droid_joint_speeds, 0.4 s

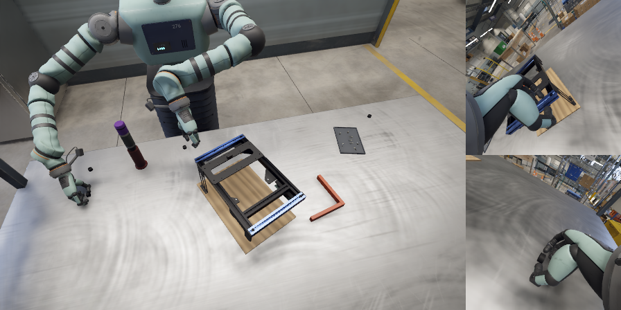R joints 40 65 -43 74 99 -37 18, 581 -385 -2, 0 34 -94, 100 0 1, 16, tips 14 19 90, 14 59 91, 5 37 62. L joints 100 31 -84 90 91 -110 147, 573 17 176, 7 -3 -100, -88 -46 -5, 12, tips 15 -22 91, 14 -57 92, 6 -37 62. Torso joints 209. Base. Camera 1114 65 744, -63 10 -77, 20 98 -4

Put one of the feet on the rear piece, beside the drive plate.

[0.00, 0.00, 0.00, 0.00, 0.00, 0.00, 0.00, 0.91, 0.003, 0.010, 0.000, 0.002, -0.018, 0.000, 0.000, 0.000, 0.000, 0.00, 0.00, 0.00, 0.00, 0.00, 0.00, 0.00, 0.85, 0.000, 0.000, 0.000, 0.000, 0.000, 0.000, 0.000, 0.000, 0.000, 0.000, 0.000, 0.000, 0.000]
